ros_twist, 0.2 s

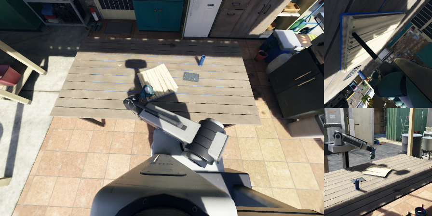R 438 233 144, 18 -98 -5, 95 19 -24, 0, tips 36 65 102, 19 32 74, 5 29 74, -9 26 69, -20 27 70. Base. Camera 9 175 884, 36 1 -93, 3 -100 0

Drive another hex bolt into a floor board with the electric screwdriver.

twist: {linear: {x: 0.000, y: 0.000, z: 0.000}, angular: {x: 0.00, y: 0.00, z: 0.00}}
gripper: {position: 0.000}
thumb: {thumb_x: 0.000, thumb_y: 0.000, thumb_z: 0.000}
index: {index_x: 0.000, index_y: 0.000, index_z: 0.000}
middle: {middle_x: 0.000, middle_y: 0.000, middle_z: 0.000}
ring: {ring_x: 0.000, ring_y: 0.000, ring_z: 0.000}
little: {little_x: 0.000, little_y: 0.000, little_z: 0.000}
cmd_vel: {linear: {x: 0.000, y: 0.000}, angular: {z: 0.00}}
